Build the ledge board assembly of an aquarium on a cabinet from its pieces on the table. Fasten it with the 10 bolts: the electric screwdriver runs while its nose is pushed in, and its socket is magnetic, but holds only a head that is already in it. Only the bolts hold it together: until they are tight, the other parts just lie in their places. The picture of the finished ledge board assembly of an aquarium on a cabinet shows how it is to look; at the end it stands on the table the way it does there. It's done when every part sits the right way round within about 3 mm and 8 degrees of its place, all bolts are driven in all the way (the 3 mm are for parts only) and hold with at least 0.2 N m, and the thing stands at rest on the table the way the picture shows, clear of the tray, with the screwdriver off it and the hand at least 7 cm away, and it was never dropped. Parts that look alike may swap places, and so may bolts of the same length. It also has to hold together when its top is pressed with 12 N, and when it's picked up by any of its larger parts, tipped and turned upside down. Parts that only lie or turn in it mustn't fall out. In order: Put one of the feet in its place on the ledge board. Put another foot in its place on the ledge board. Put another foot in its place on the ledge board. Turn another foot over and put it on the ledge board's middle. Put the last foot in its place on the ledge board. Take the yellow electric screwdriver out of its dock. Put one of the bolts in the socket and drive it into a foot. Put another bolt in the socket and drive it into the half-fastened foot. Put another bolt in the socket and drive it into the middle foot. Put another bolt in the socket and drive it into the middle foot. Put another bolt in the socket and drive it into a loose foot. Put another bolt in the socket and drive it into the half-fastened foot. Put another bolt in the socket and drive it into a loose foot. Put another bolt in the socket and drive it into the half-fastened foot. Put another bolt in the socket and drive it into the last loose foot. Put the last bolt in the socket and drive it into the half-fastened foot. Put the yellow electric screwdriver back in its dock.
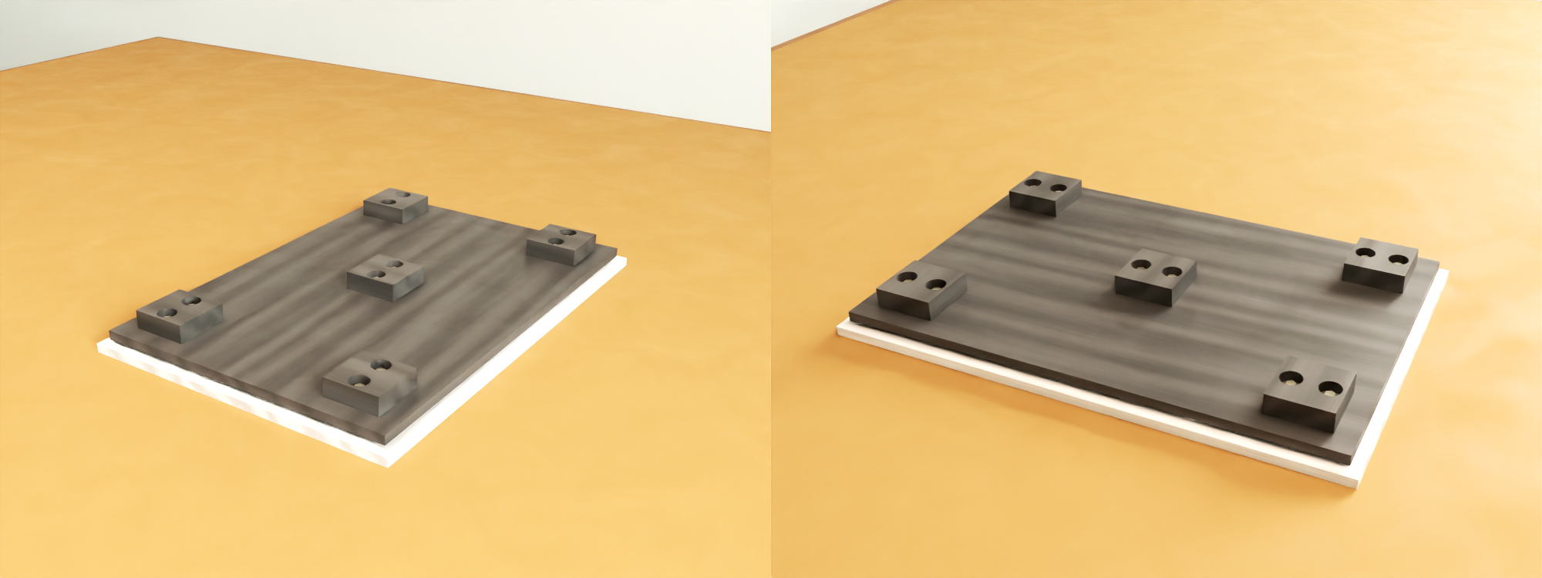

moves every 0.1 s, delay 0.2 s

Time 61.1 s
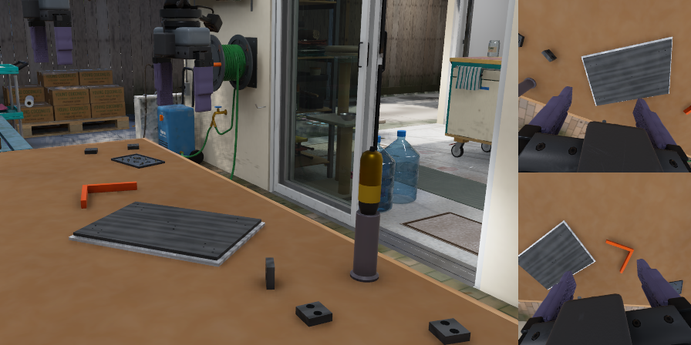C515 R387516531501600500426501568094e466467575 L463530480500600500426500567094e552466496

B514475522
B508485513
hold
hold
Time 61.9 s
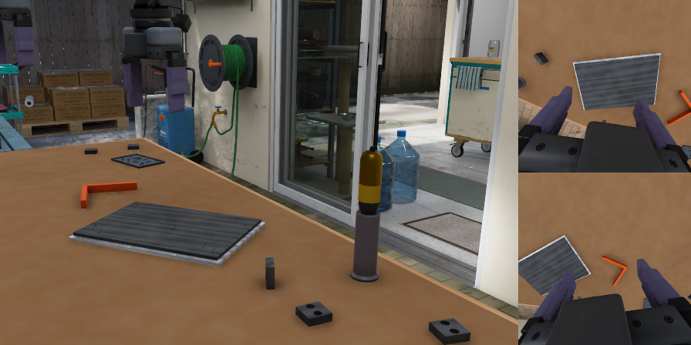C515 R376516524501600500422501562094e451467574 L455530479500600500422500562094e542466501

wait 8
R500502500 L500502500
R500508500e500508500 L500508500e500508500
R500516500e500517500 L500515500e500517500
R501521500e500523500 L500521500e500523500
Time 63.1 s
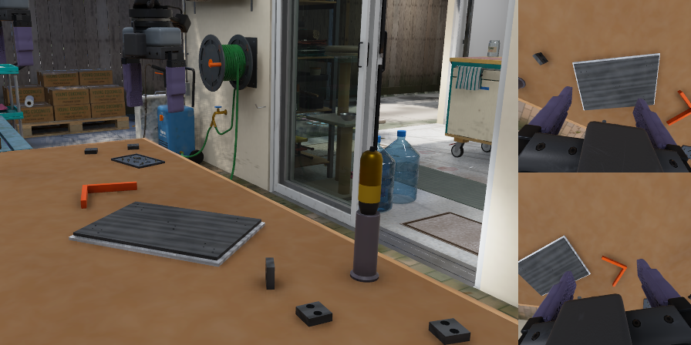C515 R376517524501600500422501562094e451468574 L455531479500600500422500562094e542467501

R500525500e500527500 L500525500e500527500
R500529500e500531500 L500529500e500531500
R500531500e500535500 L500531500e500535500
R500531500e500539500 L500531500e500539500
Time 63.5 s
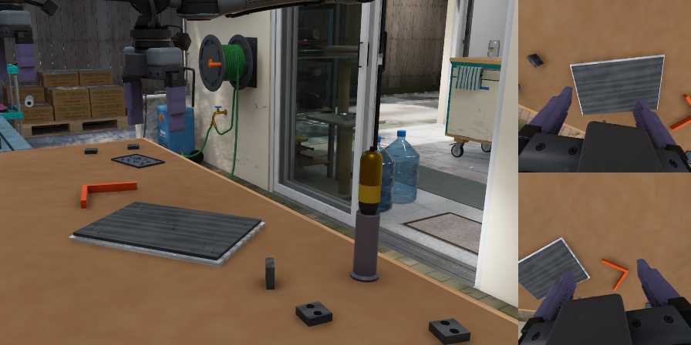C515 R376529524501600500422501562094e451478574 L455543479500600500422500562094e542477501

R500530500e499542500 L500530500e501542500
R500527500e499542499 L499527500e501543500
R500521500e499541499 L499522500e501541500
R499515500e499536499 L499515500e501537500
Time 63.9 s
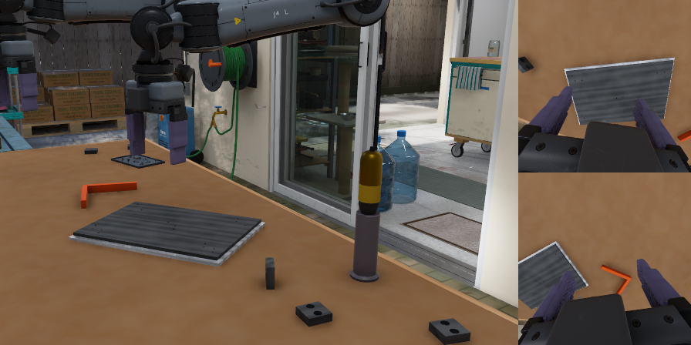C515 R376542524501600500422501562094e452488574 L455556479499600500422500562094e542487501

R500509500e499528499 L500508500e501529500
Re499518499 Le501519499
hold
hold
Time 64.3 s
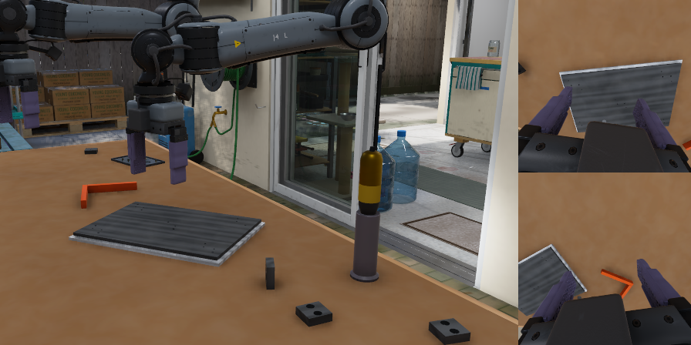C515 R376547524501600500422501562094e451498574 L455561479500600500422500562094e542497501

R499500500
hold
L500501500
hold
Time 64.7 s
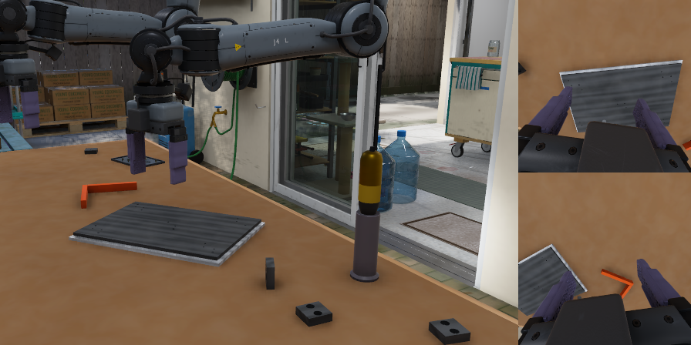C515 R376547524501600500422501562094e451498573 L455561479500600500422500562094e542497501

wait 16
L500500500500500500460
L505501497500498500460
L513503493500495500460
L524506487500491500500
L533509481500488500500
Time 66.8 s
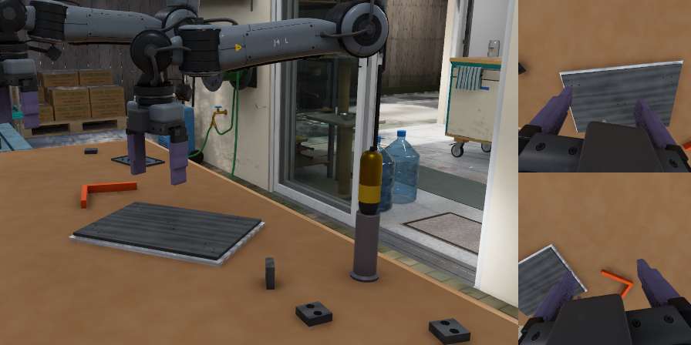C515 R375547524501600500422501562094e451498573 L458561477500600500419500559094e544498501

L539511477500485500460
L543512475500483500463
L544513475500483500500
L543514475500483500500
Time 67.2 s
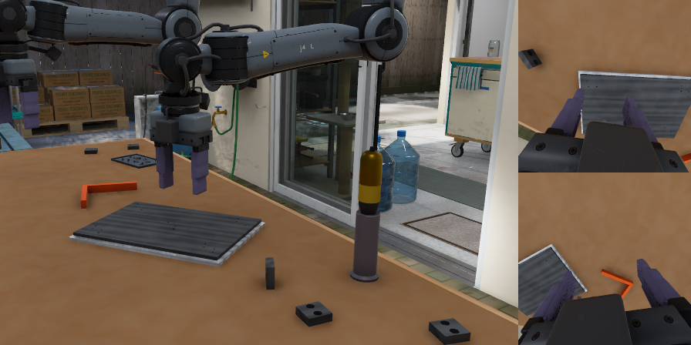C515 R376547524501600500422501562094e451498573 L474566467500600500408500540054e556499504

L543513475500483500500
L544512474500484499500
L541514475499484499500
L537518478499485500500
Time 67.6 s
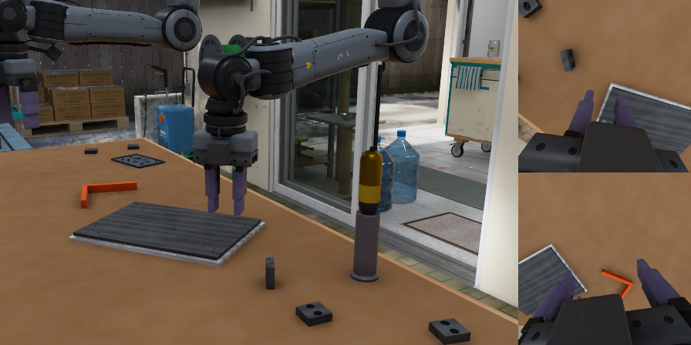C515 R376547524501600500422501562094e451498573 L491571457500600501402499518030e564499509

L525519486500489500500
L510518494500494500500
L501512498499497500500
hold
